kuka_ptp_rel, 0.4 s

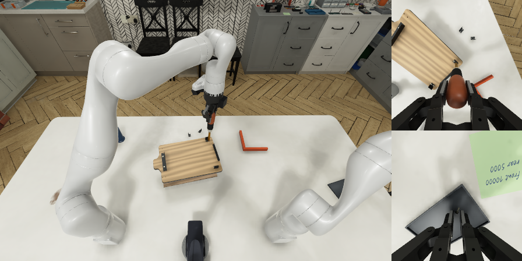R joints -54 42 19 106 -22 35 66, 236 -744 788, 0 0 -100, -37 -93 0, 12. L joints 48 37 4 62 -2 81 -100, 456 -73 1023, 0 1 -100, 83 -56 0, 34. Camera -84 -1 1581, 63 -1 -77, -1 -100 0

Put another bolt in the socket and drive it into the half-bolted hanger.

L: PTP_REL {A1 -0.01, A2 -0.19, A3 0.05, A4 -1.11, A5 0.00, A6 1.29, A7 0.00}
L: GRIP(0.3)
